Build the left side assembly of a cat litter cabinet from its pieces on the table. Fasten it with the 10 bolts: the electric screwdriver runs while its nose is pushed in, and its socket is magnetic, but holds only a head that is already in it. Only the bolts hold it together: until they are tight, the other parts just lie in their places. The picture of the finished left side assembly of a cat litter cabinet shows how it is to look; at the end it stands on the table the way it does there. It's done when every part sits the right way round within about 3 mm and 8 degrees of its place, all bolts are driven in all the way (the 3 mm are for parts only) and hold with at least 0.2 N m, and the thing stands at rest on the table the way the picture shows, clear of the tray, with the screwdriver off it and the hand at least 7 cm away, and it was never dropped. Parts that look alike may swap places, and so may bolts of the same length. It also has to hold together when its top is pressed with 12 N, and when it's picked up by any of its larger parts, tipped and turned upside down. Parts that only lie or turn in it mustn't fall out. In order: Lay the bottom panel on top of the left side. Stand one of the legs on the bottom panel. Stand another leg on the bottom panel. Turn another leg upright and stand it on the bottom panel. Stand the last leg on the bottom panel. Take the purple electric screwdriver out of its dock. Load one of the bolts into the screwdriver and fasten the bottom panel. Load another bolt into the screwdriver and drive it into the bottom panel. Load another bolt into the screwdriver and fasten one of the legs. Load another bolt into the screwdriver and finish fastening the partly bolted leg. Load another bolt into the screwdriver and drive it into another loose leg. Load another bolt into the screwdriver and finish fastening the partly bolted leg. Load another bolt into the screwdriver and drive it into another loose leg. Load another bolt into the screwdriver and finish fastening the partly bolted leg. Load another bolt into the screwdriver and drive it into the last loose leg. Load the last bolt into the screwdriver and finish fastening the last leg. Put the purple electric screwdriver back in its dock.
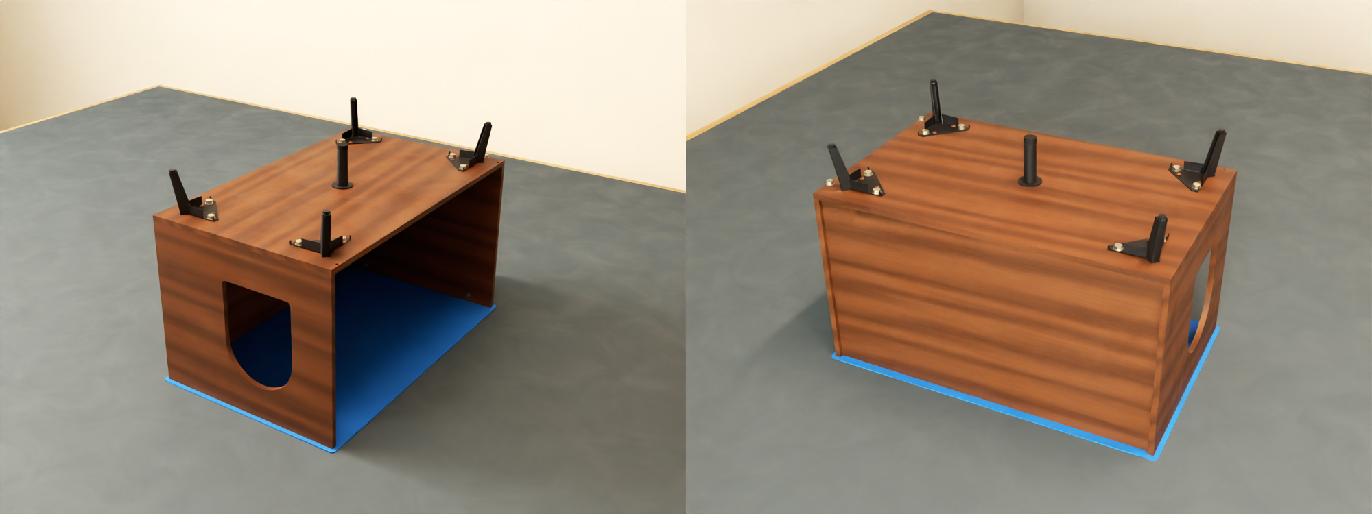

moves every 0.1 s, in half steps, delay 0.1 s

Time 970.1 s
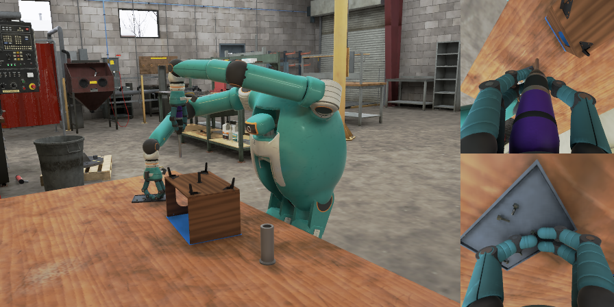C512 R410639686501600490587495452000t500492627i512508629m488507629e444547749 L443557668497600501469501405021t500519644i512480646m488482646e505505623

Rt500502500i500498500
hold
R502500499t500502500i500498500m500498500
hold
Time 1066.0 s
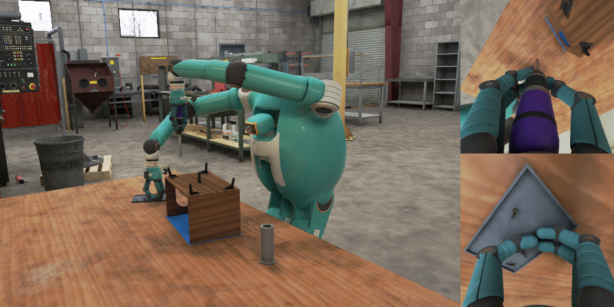C512 R410639687500600491580495441000t500492627i512507628m488508629e444547749 L443556668497600502469501405021t500519644i512481646m488483646e505506622

hold
Rt500502500m500498500
R500498500i500498501
Ri500498500m500498500
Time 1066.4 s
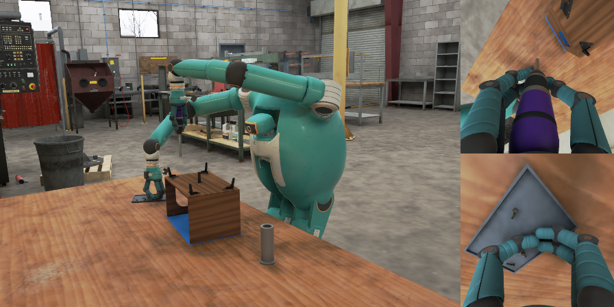C512 R410639687500600491580495441000t500494627i512506628m488506629e444547749 L443556668497600502469501405021t500519644i512481646m488483646e505505622

Rt500500501i500499501m500500501
R500498500m500499500
R501496502t500501500
R501494502i500499500
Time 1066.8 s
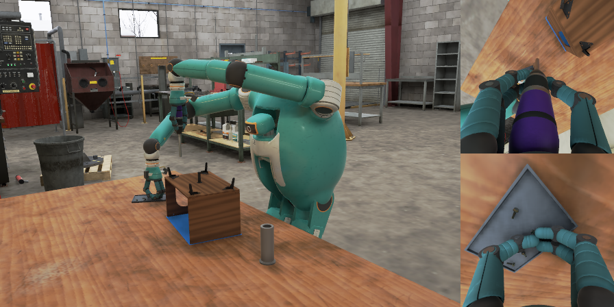C512 R410638687500600491580495441000t500494628i512505629m488505630e444547750 L443556668497600502469501405021t500519644i512481646m488483646e505505622

R500490500
R500486500
R500482500
R500480500
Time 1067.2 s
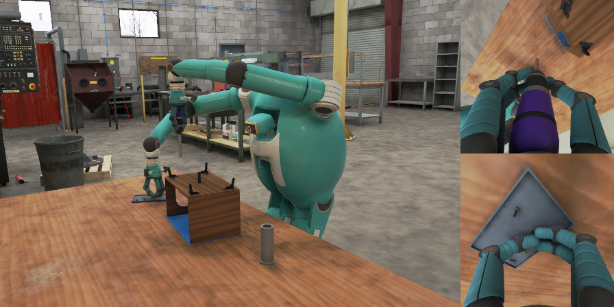C512 R410636687500600491580495441000t500494628i512505630m488505629e444545750 L443556668497600502469501405021t500519644i512481646m488483646e505505622

R502484499
hold
R500500500
hold
hold
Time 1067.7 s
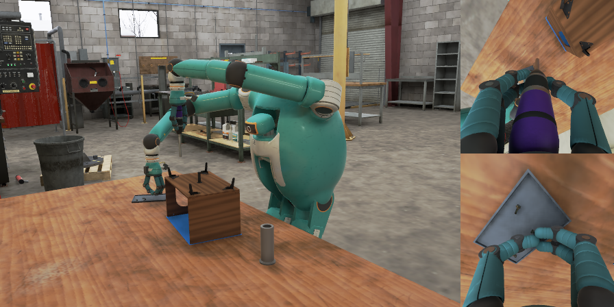C512 R410634687500600491580495441000t500494628i512505630m488505629e444544751 L443556668497600502469501405021t500519644i512481646m488483646e505505622

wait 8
R500490500
R500474500
R502454499497494499500
R504440495494488499500
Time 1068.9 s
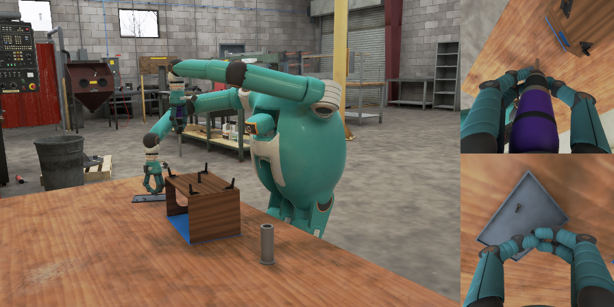C512 R410631687500600491580495441000t500494628i512505630m488505629e444543752 L443556668497600502469501405021t500519644i512481646m488483646e505505622

R510438493486470500500
R518442491477450501500
R525456491471436502500
R528470489466428506500m500499500
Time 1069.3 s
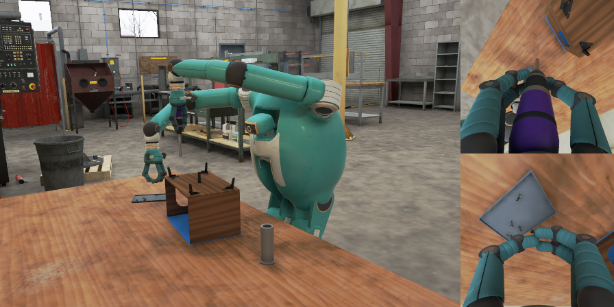C512 R412619685503598481591490461000t500494628i512505630m488505629e446537758 L443556668497600502469501405021t500519644i512481646m488483646e505505622

R530480488462426511500
R529482486459428514500
R529482486459430517500
R529480486456432521500t500502500
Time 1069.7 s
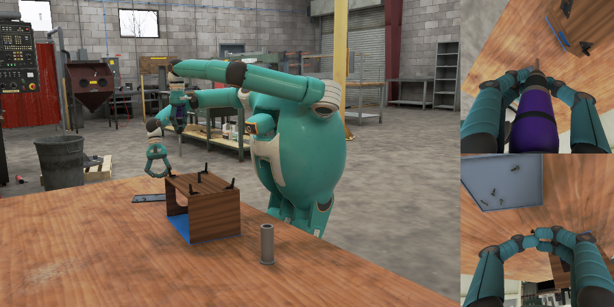C512 R419613682512590459599494515000t500494628i512505630m488505630e450537766 L443556668497600502469501405021t500519644i512481646m488483646e505506622

R529480486454436528500
R530482488451438532500i500499500
R530482488451440534500m500498499
R529482486450444537500i500498499
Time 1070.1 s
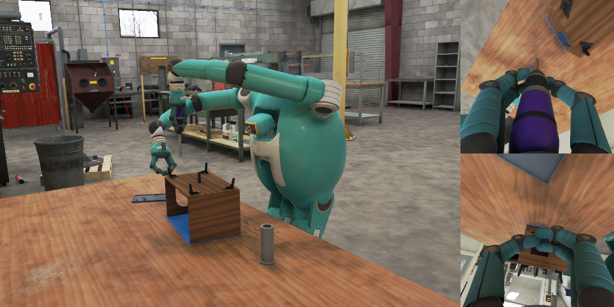C512 R425608679521576439579524556000t500495628i512505630m488505630e455541773 L443556668497600502469501405021t500519644i512481646m488483646e505505622

R529482486448448541500
R532482487446450545500t500502499m500498499
R532484487445456548500i500497499
R531484485445460548500t500503498m500497499
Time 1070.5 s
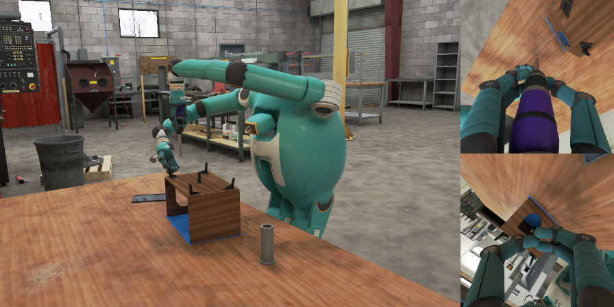C512 R432604675528557423541566563000t500495629i512505630m488505630e460550777 L443556668497600502469501405021t500519644i512481646m488483646e505506622

R532484484443464551500e529564505
R530482483442468554500
R531482482442474554500t500504498
R529482481441478555500i500497498m500497498
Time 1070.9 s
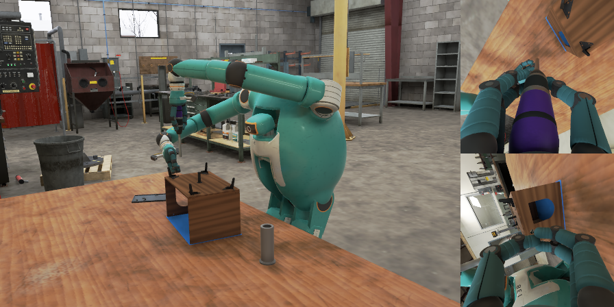C512 R438600672534534412496594535000t500495629i512504630m488504630e466564779 L443556668497600502469501405021t500519644i512481646m488483646e504506622

R528484484442484554500
R526486488446488552500t500503498
R522490490455492544500m500497499
R516492492467496531500
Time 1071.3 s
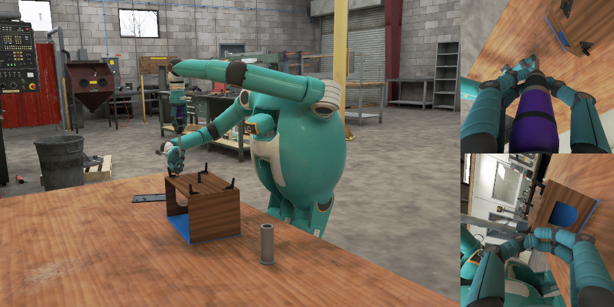C512 R444595668536509407457590492000t500496629i512504630m488504630e475580775 L443556668497600502469501405021t500519644i512481646m488483646e504505622

R510496493482500516500
R505498497493500507500i500497499
hold
hold
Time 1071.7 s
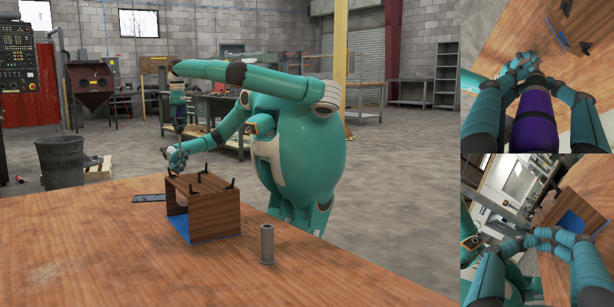C512 R447594667537500407444580478000t500496629i512504630m488504630e479586773 L443556668497600502469501405021t500519644i512481646m488483646e504505622

Rm500498499
Rt500502499
Ri500498499
hold
hold
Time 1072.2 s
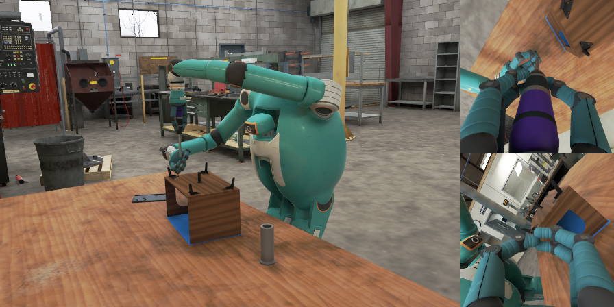C512 R447594667537500407444580477000t500496629i512504630m488504630e479586772 L443556668497600502469501405021t500519644i512481646m488483646e505506622

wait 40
L503500498
L508504497
L507506496
L505506497
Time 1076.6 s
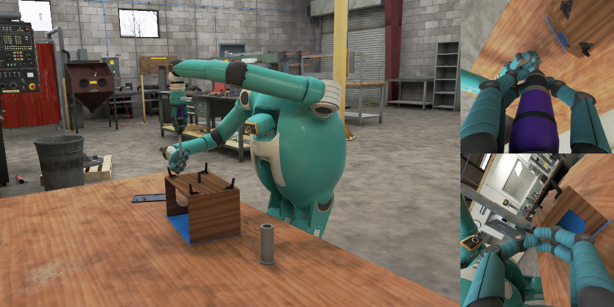C512 R447594667537500407444580478000t500496629i512504630m488504630e479586772 L444557668497600502469501405021t500519644i512481646m488483646e505506621

L504504499
L503504501
hold
hold
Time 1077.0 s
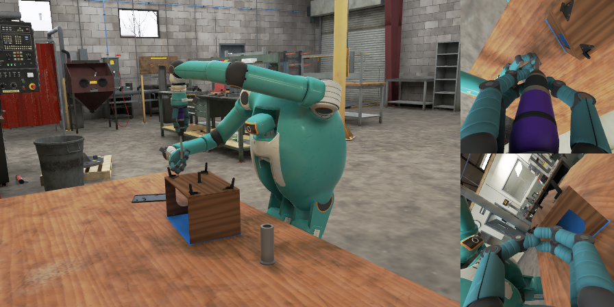C512 R447594667537500407444580478000t500496629i512504630m488504630e479586772 L445558667497600502469501405021t500519644i512481646m488483646e505506619

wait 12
L500500500
L500502500
L502504499
L501504497
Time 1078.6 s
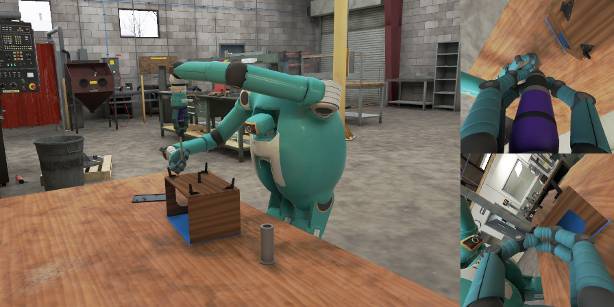C512 R447594667537500407444580478000t500496629i512504630m488504630e479586772 L445559667497600502469501405021t500519644i512481646m488483646e504506619

L499502498500514500500
L500498500500536500500
L500498500500550500500
L501498502500554500500
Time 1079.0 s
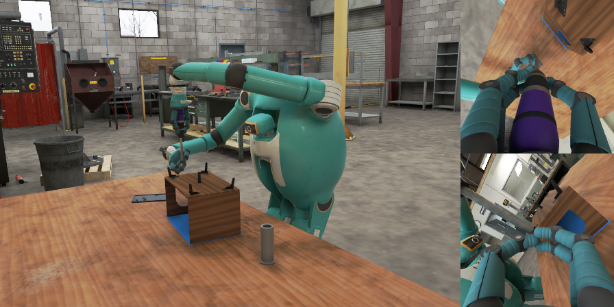C512 R447594667537500407444580477000t500496629i512504630m488504630e479586772 L445560667498600503453501412021t500519644i512481646m488483646e504507619

R500500500 L501498502500554500500
L499498503500556500500
L500498500500556500500
L500498500500554500500
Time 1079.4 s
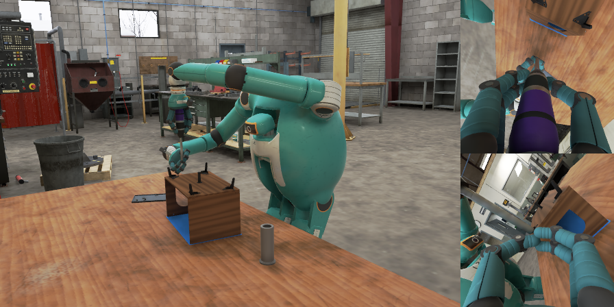C512 R447594667537500407444580478000t500496629i512504630m488504630e479586772 L445560667499600504422502438021t500519644i512481646m488483646e504508619

L502498499500554500500
L503498501500554500500
L503498501500554500500
L501498502500554500500
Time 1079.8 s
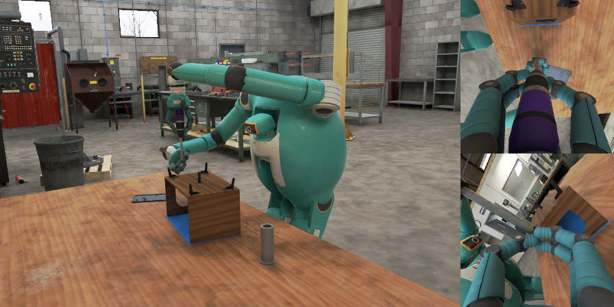C512 R447594667537500407444580478000t500496629i512504630m488504630e479586772 L445560667500600504404501473021t500519644i512481646m488483646e504509620

L501498502500554500500
L501498502499556498500
L500500500499554498500
L500500500500554500500
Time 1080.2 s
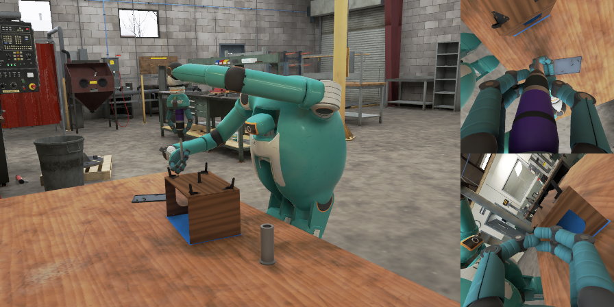C512 R447594667537500407444580478000t500496629i512504631m488504630e479586772 L445560668502600503401502514021t500519644i512481646m488483646e503510621

L502500499500554500500
L503498501500554500500
L501498502500540500500
L500500500500520500500
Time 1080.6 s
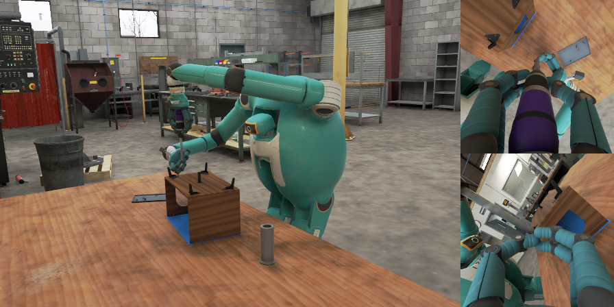C512 R447594667537500407444580478000t500496629i512504631m488504630e479586772 L445560668503600503414501551021t500519644i512481646m488483646e503511622

L500498500
hold
L500496500
L500494500
hold
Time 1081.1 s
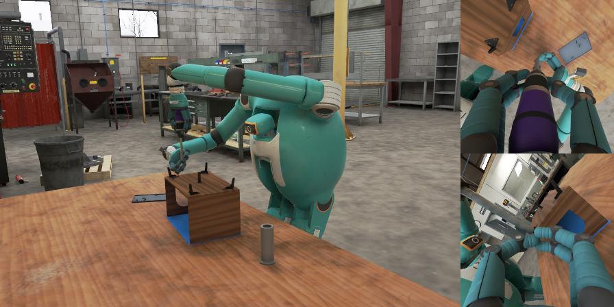C512 R447594667537500407444580477000t500496629i512504631m488504630e479586772 L445560668503600503416501555021t500519644i512481646m488483646e503511622

hold
hold
hold
hold
hold
hold
hold
R500500500
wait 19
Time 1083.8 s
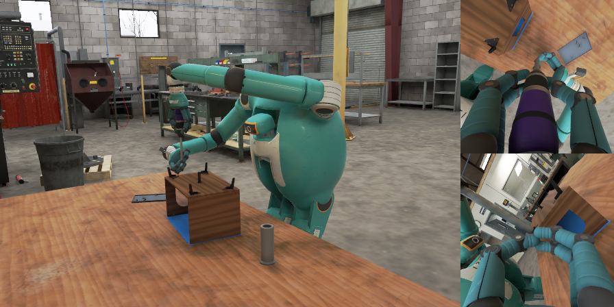C512 R447594667537500407444580478000t500495629i512504631m488504630e479586772 L445559668503600503416501555021t500519644i512481646m488483646e503511622

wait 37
Rt500500499i500501499m500501499
Rt500495500i500505500m500505500
Rt500492500i500507500m500507500
Rt500493501i500507501
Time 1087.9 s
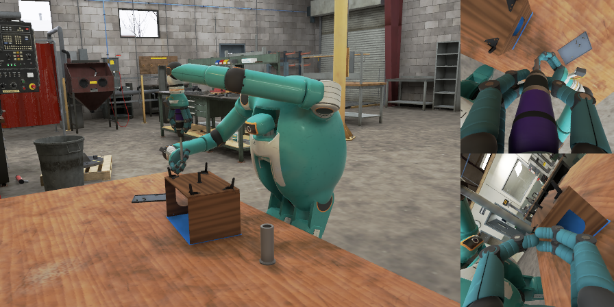C512 R447594667537500407444580478000t500493629i512506630m488506630e479586772 L445559668503600503416501555021t500519644i512481646m488483646e503511622

R500500500i500504500
hold
hold
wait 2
L501494502
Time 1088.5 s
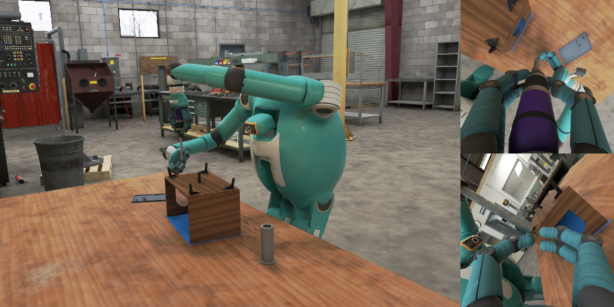C512 R447594667537500407444580478007t500488630i512511630m488511630e479586772 L445559668503600503416501555021t500519644i512481646m488483646e503511622

L500484500
L500474500
L502466499
L503464498500498500500
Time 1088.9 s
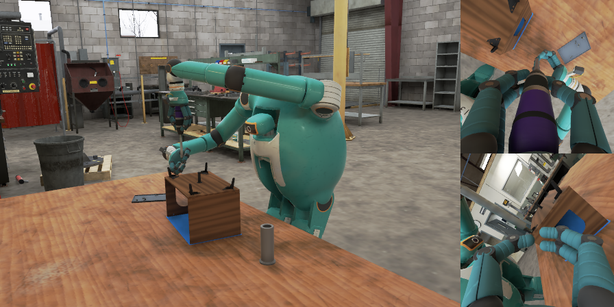C512 R447594667537500407444580477007t500488630i512511630m488511630e479586772 L445556668503600502416501555021t500519644i512481646m488483646e504509623

L508474490500492500500
R499500503t500501500 L515486479500484500500
R494500516t500503498i500498499m500499499 L524494463500476500500
R486500533504500495500t500504498m500498499 L531498452500468500500
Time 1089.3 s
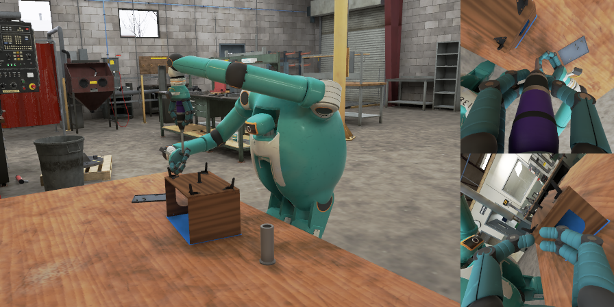C512 R446594668537500407444580477006t500488630i512511630m488511630e479586773 L447551665503600503412501548021t500519644i512481646m488483646e504506620

R478502547514500484500t500502499i500499500m500499500 L532498446500464500500e512504423
R474504548526502471500t500496501i500503501m500503501 L532496446499464498500
R475508535542506454500t500493501i500505501m500505501 L530498447499462498500
R478510517550510441500m500505500 L531500449500462500500
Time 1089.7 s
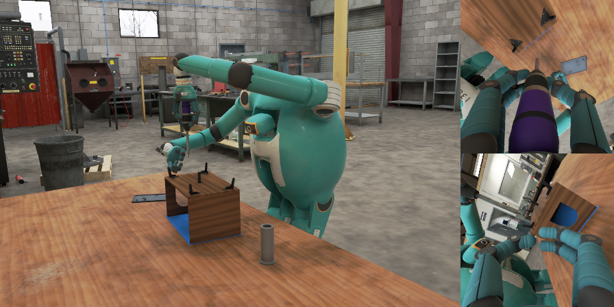C512 R442595677537507407457590490006t500488629i512511630m488511630e478581777 L454551653502600503403501523021t500519644i512481646m488483646e507506604

R479510509556514435500t500494500i500505500m500506500e460422519 L533500448502464499500
R478512507558518436500t500496500i500504500 L533500448502464499500
R479510509557522437500t500495500i500505500m500505500 L534496449499464498500
R479512509555526438500i500504500 L534498449499464498500
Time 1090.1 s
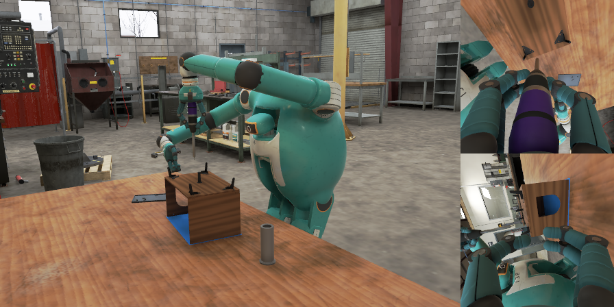C512 R437598679535529411503595532019t500482629i512517631m488517630e470565781 L461551642501600504400501495021t500519644i512481646m488483646e513506590

R479510509555532441500t500495500i500505500m500505500 L532498450500464500500
R480510510556536442500 L531500449500462500500
R480512510556540442500t500495500i500505500m500505500 L532500446501462497500
R480512510552544445500 L533496445501464497500
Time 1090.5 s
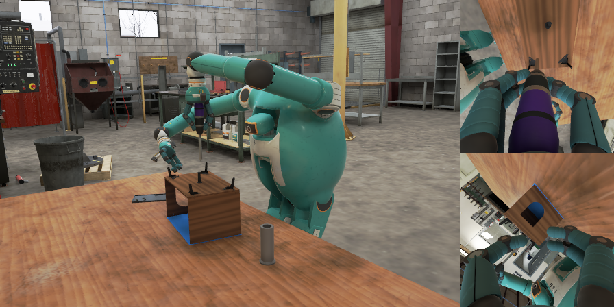C512 R433601681531549419551564558029t500477629i512522631m488522630e464551781 L468552631500600504405501468021t500519644i512481646m488483646e520505579

R479512509552550447500t500495501i500505500m500505500 L533496445500464500500
R479512509551552450500 L533496448500464500500
R479512509550554453500t500495500i500505500m500505500 L533498448499464498500
R478512507549558454500t500497500m500503500 L533498445499464498500
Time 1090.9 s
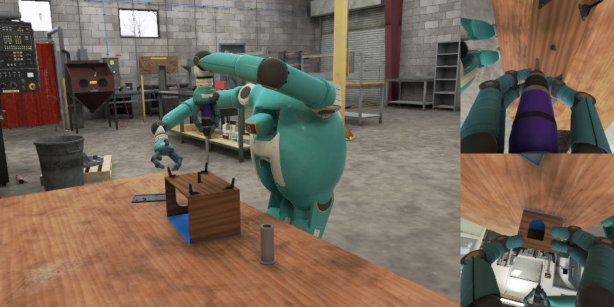C512 R428604684526567430587515547039t500471630i512527631m488527631e459541778 L475551620499600504417501444021t500519644i512481646m488483646e529505569

R478510507547562458500t500495501i500505501m500505501 L533498445500462500500
R479510509546566461500t500497500i500503500m500503500 L534498447500462500500
R481510508545568466500t500495504i500505504m500505504 L533498448500464500500
R483512506544570469500i500505506m500505506 L533498448500464500500
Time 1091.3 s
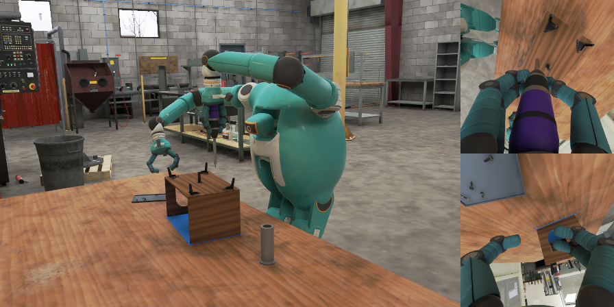C512 R423607686520582446597477501048t500467630i512532631m488532631e455534774 L483551608498600503436501423021t500519644i512481646m488483646e540504561

R480512506543574470500t500495507i500505507m500505507 L532498446500464500500
R480512506541576476500t500498504i500503505m500503505 L531498449499464498500
R479512509539576479500t500496506i500504505m500504505 L527502454499468498500
R481516508535576484500t500498503 L522508464500474500500
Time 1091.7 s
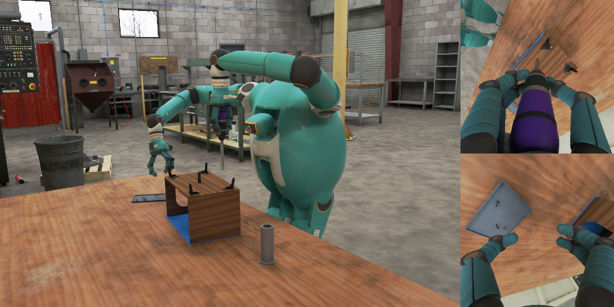C512 R419610688512593464576468444059t500462637i512538639m488538639e451531768 L489552597497600502459501409021t500519644i512481646m488483646e551504555

R481530508533576488500t500496505i500504505m500504505 L513526480500484500500
R484542505529566493500 L505540492
R488556503519546497500t500498503m500502503 L501544497499498498500
R494560502511526498500t500499502e488522474 L500534500
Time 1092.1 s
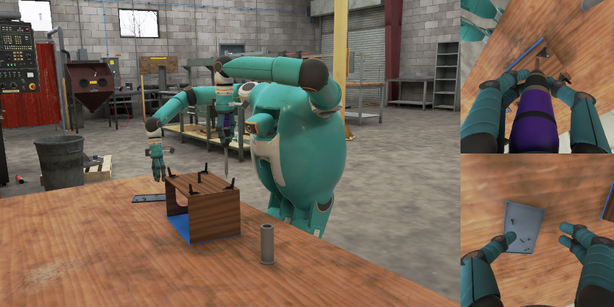C512 R415617689506598481536481409069t500457643i512543644m488543644e447532761 L492558593497600502468501405021t500519644i512481646m488483646e556506552

R499556503t500499501i500500501m500500501 L500518500500500500500
R500540500
R500522500
hold
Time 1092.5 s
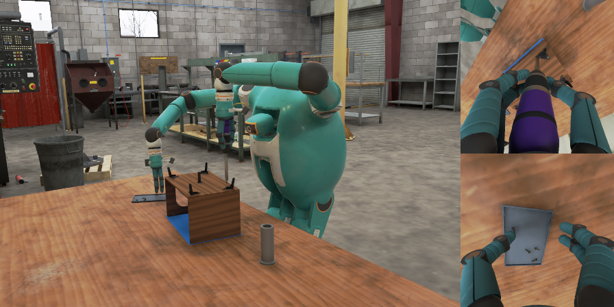C512 R414627689505599484529483406070t500456644i512543645m488543645e446537757 L492562592497600502469501405021t500519644i512481646m488483646e556508551

hold
hold
R501498502500502500500 Lm500521490
hold
R500500500
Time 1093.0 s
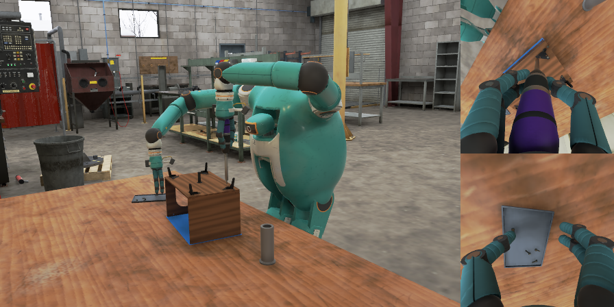C512 R415628690505599484528483406070t500456644i512543645m488543645e446537757 L492562592497600502469501405021t500519644i512481646m488483646e556508551

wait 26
L503500501
L506504498
L508506497
L505506497
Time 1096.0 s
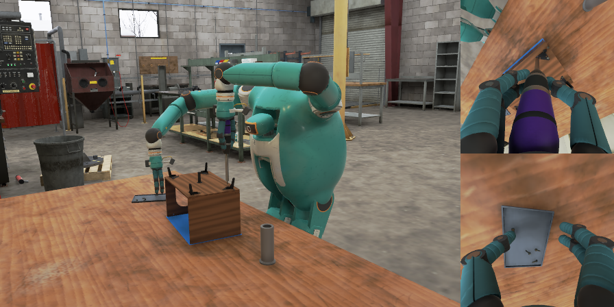C512 R415628690505599484528483406070t500456644i512543645m488543645e446537757 L492563592497600502468501405021t500519644i512481646m488483646e556509551

L503504498
L502504499
hold
hold
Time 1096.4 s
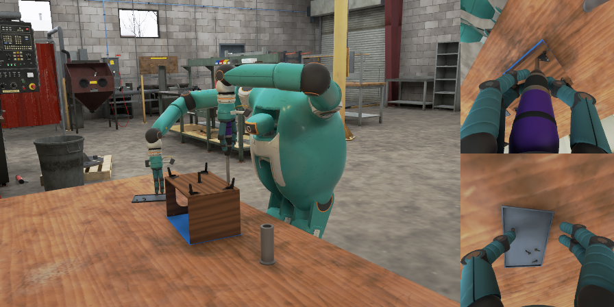C512 R415628690505599484528483406070t500456644i512543645m488543645e446537757 L493564592497600502469501405021t500519644i512481646m488483646e557509550

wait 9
L498500501
L497502499
L499502498
L500502500
